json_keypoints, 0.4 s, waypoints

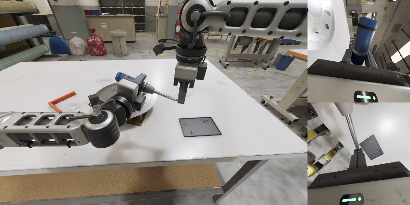R 419 -113 172, 1 0 -100, 93 -38 0, 2. L 491 9 194, 93 -37 -1, -9 -23 97, 34. Base. Head -4 38. Camera 126 -6 393, 78 -6 -62, -7 -100 0
{"right": {"points": [418.7, -113.3, 292.0, 409.4, -108.6, 172.0, 429.5, -116.8, 172.1]}, "left": {"points": [379.9, 54.0, 195.0, 488.9, 2.9, 220.2, 493.5, 15.1, 168.3]}, "base": [0.0, 0.0, 0.000], "head": [-0.072, 0.665]}

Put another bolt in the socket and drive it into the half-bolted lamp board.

{"right": {"points": [420.9, -108.0, 293.5, 412.4, -103.5, 173.5, 431.1, -111.1, 173.6]}, "left": {"points": [379.8, 54.1, 195.4, 490.1, 6.7, 204.6, 491.9, 11.3, 185.2]}}
